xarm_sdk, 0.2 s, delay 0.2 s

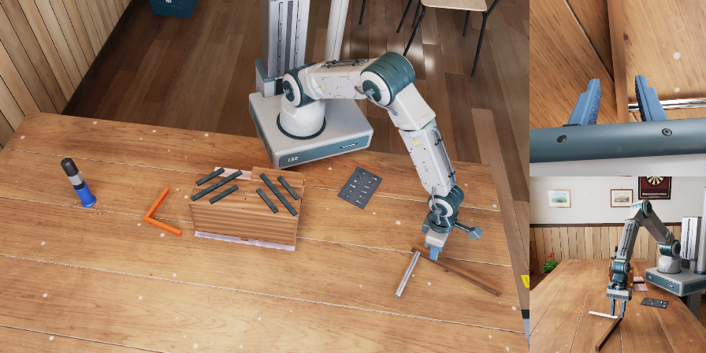R 590 227 814, 17 14 -98, 63 -77 0, 38. Base. Camera 996 -430 1937, -57 19 -80, 30 95 0
arm.set_servo_cartesian([589.5, 226.6, 814.3, 179.8, -12.6, 39.4])
arm.set_gripper_position(291)
base.move(0.0, 0.0, 0.0)

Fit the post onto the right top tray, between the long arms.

arm.set_servo_cartesian([591.4, 223.6, 797.3, 180.1, -13.0, 39.3])
arm.set_gripper_position(229)
base.move(-0.1, 0.0, 0.0)
